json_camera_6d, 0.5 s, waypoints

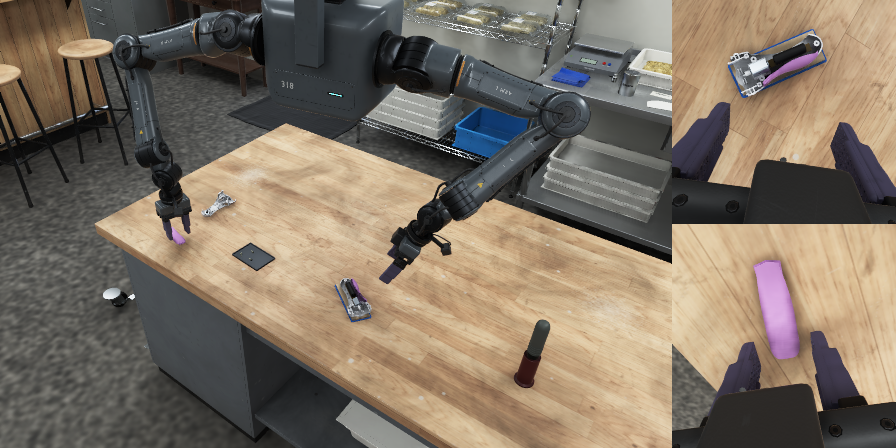R -501 25 1702, -2 81 59, 79 -35 50, 48. L 144 111 1426, -46 63 63, 28 -57 78, 94. Base. Camera 1077, 2 -81 -59
{"right": {"position": [-0.501, 0.025, 1.702], "rotation": [-0.609, -0.479, 0.632, 0.793, -0.348, 0.500], "gripper": 0.048}, "left": {"position": [0.144, 0.111, 1.426], "rotation": [-0.842, -0.532, -0.086, 0.279, -0.567, 0.776], "gripper": 0.094}, "base": [0.000, 0.000, 0.000]}

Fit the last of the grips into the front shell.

{"right": {"position": [-0.502, 0.045, 1.717], "rotation": [-0.609, -0.479, 0.632, 0.793, -0.348, 0.500], "gripper": 0.040}, "left": {"position": [0.144, 0.110, 1.426], "rotation": [-0.839, -0.536, -0.095, 0.274, -0.567, 0.777], "gripper": 0.094}, "base": [0.001, 0.000, 0.000]}
